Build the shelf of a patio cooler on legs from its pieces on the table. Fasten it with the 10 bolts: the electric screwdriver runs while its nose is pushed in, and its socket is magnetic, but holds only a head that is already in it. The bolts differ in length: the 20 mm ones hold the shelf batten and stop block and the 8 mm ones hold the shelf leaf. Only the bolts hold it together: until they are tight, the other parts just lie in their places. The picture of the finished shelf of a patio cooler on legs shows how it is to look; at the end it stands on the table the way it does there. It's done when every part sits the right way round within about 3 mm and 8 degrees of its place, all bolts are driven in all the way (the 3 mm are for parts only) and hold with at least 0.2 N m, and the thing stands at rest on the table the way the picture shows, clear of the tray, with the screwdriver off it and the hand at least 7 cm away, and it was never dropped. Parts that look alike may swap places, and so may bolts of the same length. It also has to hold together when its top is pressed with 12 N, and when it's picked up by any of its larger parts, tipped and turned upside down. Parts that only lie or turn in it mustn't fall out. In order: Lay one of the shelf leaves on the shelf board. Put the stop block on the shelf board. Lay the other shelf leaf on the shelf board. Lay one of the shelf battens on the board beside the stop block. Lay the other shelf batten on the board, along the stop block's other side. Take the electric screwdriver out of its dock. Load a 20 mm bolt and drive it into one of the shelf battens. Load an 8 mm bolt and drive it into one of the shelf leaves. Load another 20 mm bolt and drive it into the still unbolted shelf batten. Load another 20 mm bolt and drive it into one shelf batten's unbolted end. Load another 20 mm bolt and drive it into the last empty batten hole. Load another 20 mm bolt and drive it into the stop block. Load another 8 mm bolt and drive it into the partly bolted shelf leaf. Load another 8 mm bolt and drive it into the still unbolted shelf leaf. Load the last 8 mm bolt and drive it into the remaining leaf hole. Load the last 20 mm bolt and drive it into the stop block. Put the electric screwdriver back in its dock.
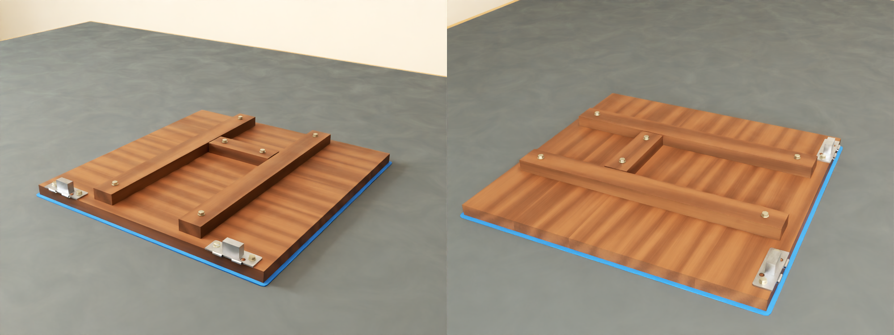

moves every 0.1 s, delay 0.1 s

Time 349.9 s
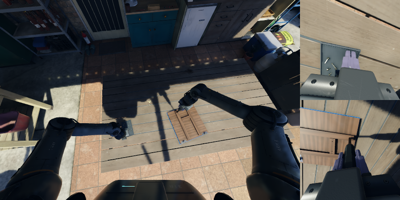C568 R569706313501600503438498579029e611599270 L445749261502600501407502464002e398619263 E500569

hold
hold
hold
hold
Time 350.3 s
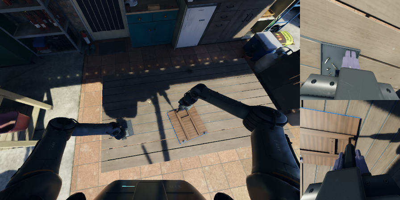C568 R569706313501600503438498579029e611599270 L445749261502600501407502464002e398619263 E500569

Re501518489
hold
R501505498
R501505499
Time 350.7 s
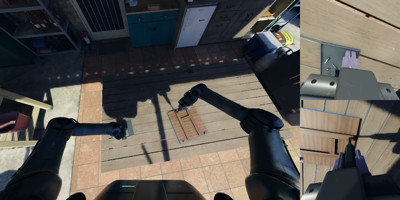C568 R569706313501600504438498579029e612603267 L445749261502600501407502464002e398619263 E500569

hold
hold
hold
hold
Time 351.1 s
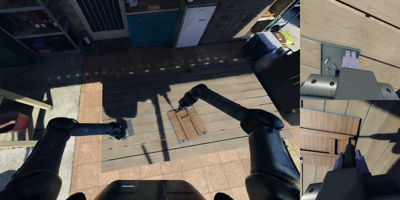C568 R569706313501600503438498579029e611603267 L445749261502600501407502464002e398619263 E500569

R500505499
hold
hold
hold
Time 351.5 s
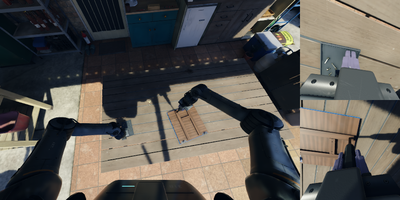C568 R569706313501600503438498579029e611603267 L445749261502600501407502464002e398619263 E500569

hold
hold
hold
hold
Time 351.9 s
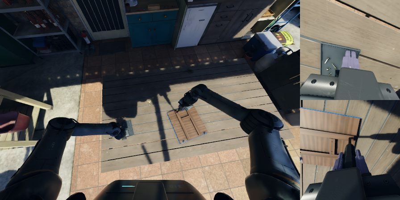C568 R569707313501600503438498579029e611604267 L445749261502600501407502464002e398619263 E500569

R500504499
hold
R500504499
hold
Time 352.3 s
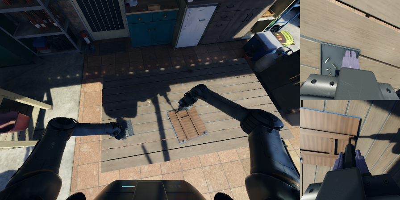C568 R569707313501600503438498579029e611604267 L445749261502600501407502464002e398619263 E500569

R500504499
R500505499
hold
hold
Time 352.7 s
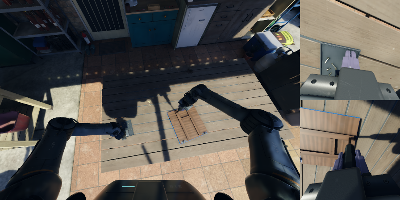C568 R569707313501600503438498579029e611604267 L445749261502600501407502464002e398619263 E500569

hold
R500504499
hold
hold
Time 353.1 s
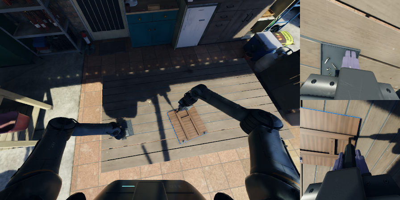C568 R569707313501600504438498579029e611604267 L445749261502600501407502464002e398619263 E500569

hold
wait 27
L499492500
L499482500500499500500
L503478505500490501500
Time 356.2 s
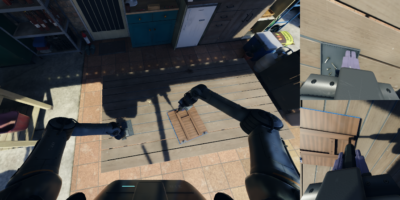C568 R569707313501600504438497579029e611604267 L445746261502600501407502464002e395616263 E500569

L509482511500479503500
L514488514499473504500
L516493515498470504500
L515496516498468504500e516509503
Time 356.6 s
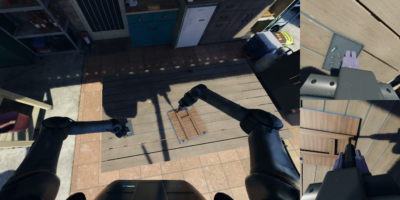C568 R569707313501600504438498579029e611604267 L450739266497600500423498436002e397618263 E500569

L515496515498468504500
R500495499 L516496515498468503500
R500485499 L516496515497467503500
R496478502501505505500 L516496516497468503500
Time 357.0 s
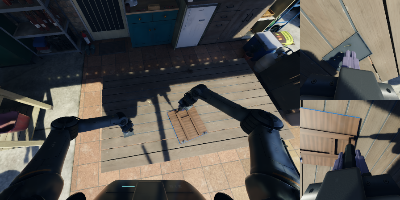C568 R569705313501600504438497579029e612603267 L457738274494600494463492407002e405622264 E500569

R489474507502512512500 L517495518497468502500
R482482505504517517500 L517496517496468502500
R476492501506520521500 L516496515496468502500e518504505
R472498495508521522500 L517496514496468501500
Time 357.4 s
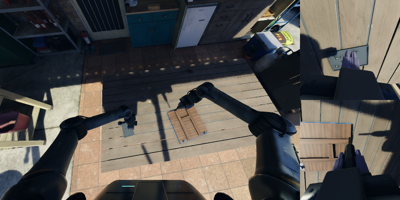C568 R563697314483598510457483589029e621602259 L464736283495599486512486402002e413625265 E500569

R468501490511522522500 L517495517496468500500
R467503484512521520500 L515495516496470500500
R469504478511518517500 L514496514497473499500
R471505475511516514500 L515497513498474499500
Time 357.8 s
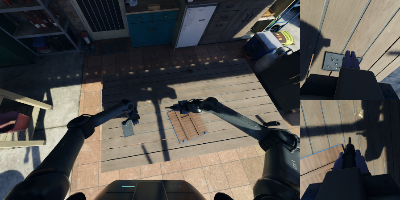C568 R549699309461585534495461592029e628607242 L471733290503598479556481419002e418627266 E500569

R473506474511515513500 L513497513498475499500
R474508473510514511500 L514497513497475498500
R474508473510513510500 L515497513497475498500
R505498505498498499500 L497500498501505500500
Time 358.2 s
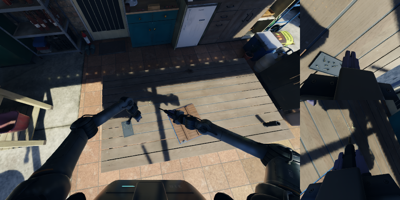C568 R536702298457571556523449583029e627616229 L476732296514597478582477447002e421628265 E500569

R517495516494492494500
hold
hold
hold
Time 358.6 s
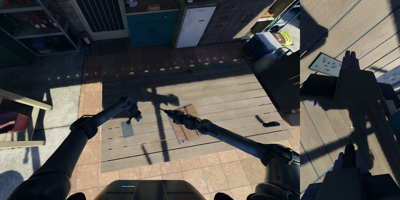C568 R539702300457574551517451586029e629613233 L475732294511597478577478440002e420628265 E500569

hold
hold
hold
R496501495502502502500 L503500503499495500500
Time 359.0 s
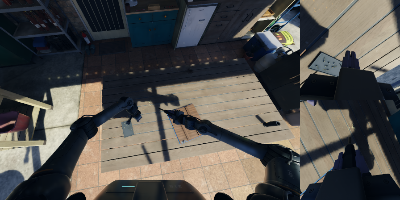C568 R539702300457574551517451586029e629613233 L475732295511597478577478440002e420628265 E500569

R490503489504504503500 L507499507499488500500
R483505479505506505500 L512497511498480499500
R477506473507508506500 L514497515497473498500
R475508468509510507500 L518496518497468497500
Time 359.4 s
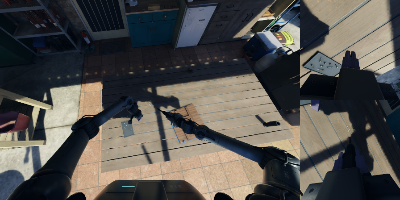C568 R533703294457569559526447581029e626619227 L478731299517596479588476460002e422629265 E500569

R474508466510511507500 L519496518498467496500
R475509465510512507500 L519496519499467496500
R476509465511512507500 L518495520499467496500
R475509464511511506500e460532469 L518494520499468496500
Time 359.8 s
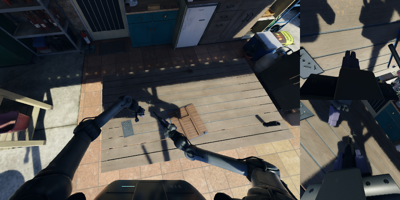C568 R522708280462554575545440567029e614633213 L485730307531594488595470508002e422632260 E500569

R474509464511511505500 L516495518500471496500
R474509471511511504500 L513500514500478497500
R475510480509509504500 L509507508500487499500
R481509496506506502500 L506507505501494500500
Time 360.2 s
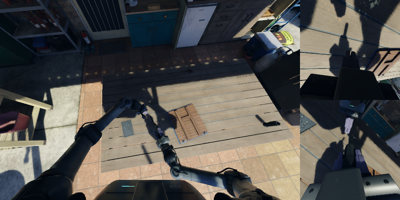C568 R512712267471541587557435550028e598643203 L491729312537593499584467542002e423635257 E500569

R489507509 L503503502
R494504510
hold
R500500500
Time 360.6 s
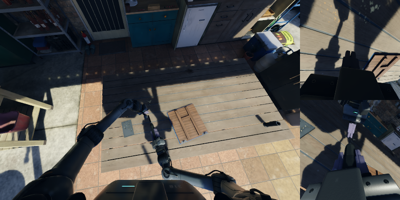C568 R506715268475536590561433543029e588647201 L492730314537593502582466546002e425636256 E500569

hold
L500500501
hold
R500499500501500501500
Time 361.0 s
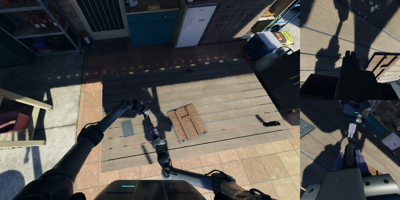C568 R506715268475536590561434544029e588647201 L492731314537593502582466546002e425636256 E500569

hold
hold
hold
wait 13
L500496495e493499499
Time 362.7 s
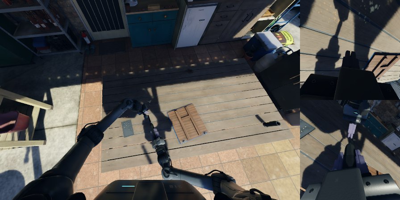C568 R506715268474535590561434543029e588647201 L492731314537593502582466546002e425636256 E500569

L499492489
L499493489
L501497493
L502498498
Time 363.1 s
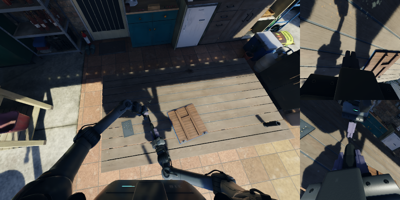C568 R506715268474535590561434543029e588647201 L492728310537593502582466546002e421637254 E500569

L501499499
hold
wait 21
L500500499
L501499498
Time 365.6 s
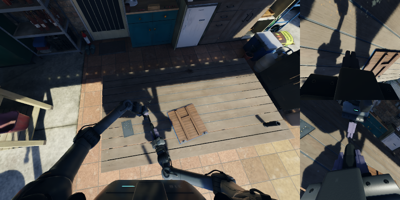C568 R506715268474535590561434543029e587647201 L492728309537593502582466546002e420637253 E500569

L501498497
L501498497
L501499496
hold
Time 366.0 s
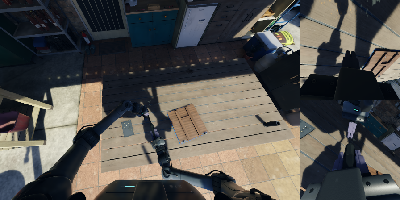C568 R506715268474535590561434543029e588647201 L493727309537593502582466546002e420637253 E500569

hold
R500500503497504509500 L501499498
R500500503493509522500
R500501502489513532500e499500493 L502500498
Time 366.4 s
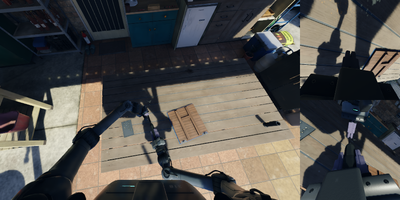C568 R506715268474535590569442543029e587647199 L493727308537593503582466546002e420637252 E500569

R501501502487515539500 L501501498
R501500503486517542500
R500500502485517543500
R500500502485517543500 L500499498
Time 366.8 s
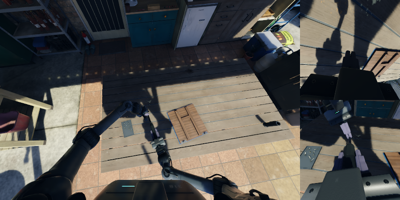C568 R505714268473538588596500530029e587646193 L493727308537593503582466546002e420637252 E500569

R501500502486517542500e495498488 L501499499
R500500502487516537500
R500500503490513530500
R500500502494508518500 L500500498
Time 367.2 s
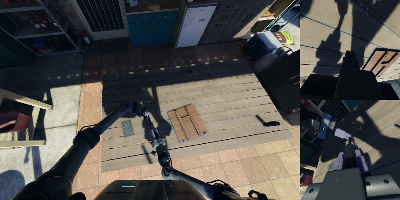C568 R505712269470538587582557503029e585645188 L493727308537593503582466546002e420637253 E500569

R501499502497503507500
L501499498
hold
L500499498
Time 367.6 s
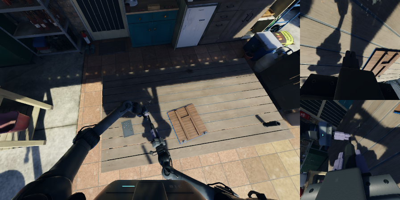C568 R505712269469539587575566497029e585645188 L493727308537593503582466546001e420637253 E500569

hold
hold
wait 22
L501500499499501499514
L501500499499501499509
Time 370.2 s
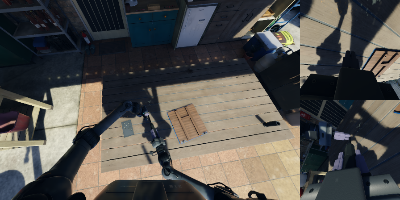C568 R505712269469539587575566497029e585645188 L493728308537593502582466546001e420637253 E500569

hold
R500500502501501500500
L501499499500500500500
L499500500
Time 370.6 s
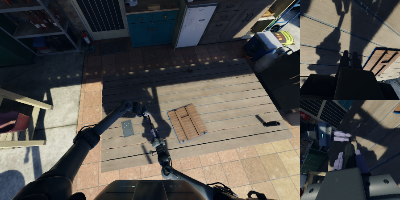C568 R505712270470539587575566496029e585645188 L493727308538593502582466546011e420637253 E500569

L499500500500500500497
hold
R501499500 L499500500500501500495
R504496492500500499500 L494495498500503501514
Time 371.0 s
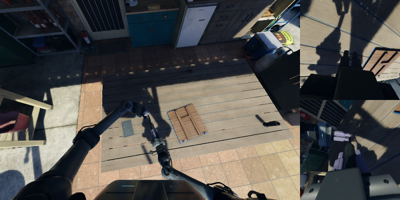C568 R505712270470539587575566497029e585645188 L493727308538593502582465546009e420637253 E500569

R510492484499499499500 L486490496501506503500
R526493485495494497500 L474497494503514507500
R537493492491487496500e564474515 L468506490505524510509
R548492500490482494500 L466510489507529510500
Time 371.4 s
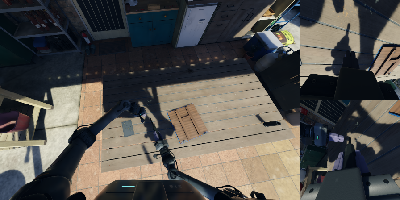C568 R515709264462547580578563499029e602638189 L484726305529596499593472525013e414634254 E500569

R550491500489480493500 L462511488508530510500
R549492499488480492500 L460513486509530510500
R549494500489480491500 L461513487510531509500
R550494501490480491500 L462512488511531507500
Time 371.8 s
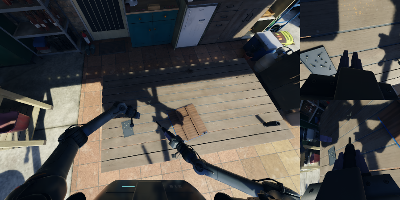C568 R537706264449565556583554514029e630617202 L468731300515599502596486476009e404631253 E500569

R550493500490480490500 L462512489512530505500e469487492
R551492499491481488500 L466514489511528504500
R552491500492481488500 L471514491510525502500
R554491500493480487500 L482516493507516501500
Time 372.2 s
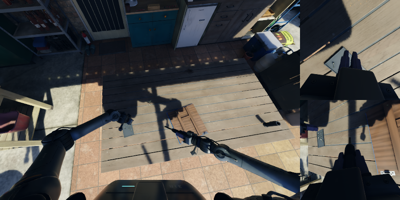C568 R559703263448580530584543532028e641596212 L454737295512598513578499437009e392626249 E500569

R555491501494480486500 L491516497504507500500
R556491502495480486500 L498510500
R556491502496480486500
R555491502497480486500
